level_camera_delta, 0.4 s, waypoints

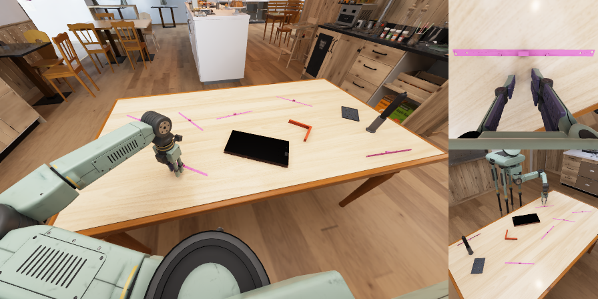R -213 536 378, 0 100 0, 92 0 -40, 30. Base. Head -12 47. Camera 569, 0 73 68, 100 0 0

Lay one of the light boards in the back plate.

R523511549500499500500
